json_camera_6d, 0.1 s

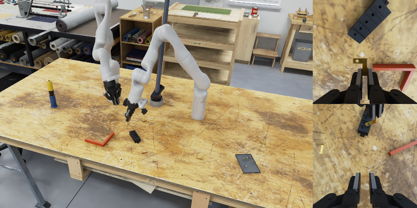R -259 -17 1717, 29 94 20, -71 34 -62, 13. L -170 85 1639, -28 77 57, -35 48 -81, 7. Camera 1078, 3 -85 -53
{"right": {"position": [-0.259, -0.017, 1.717], "rotation": [0.647, -0.039, -0.761, -0.706, 0.345, -0.618], "gripper": 0.013}, "left": {"position": [-0.170, 0.085, 1.639], "rotation": [0.894, 0.427, -0.133, -0.347, 0.476, -0.808], "gripper": 0.007}}

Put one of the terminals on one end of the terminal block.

{"right": {"position": [-0.258, -0.030, 1.733], "rotation": [0.841, -0.038, -0.540, -0.499, 0.329, -0.801], "gripper": 0.013}, "left": {"position": [-0.167, 0.085, 1.647], "rotation": [0.789, 0.463, -0.404, -0.586, 0.369, -0.721], "gripper": 0.000}}
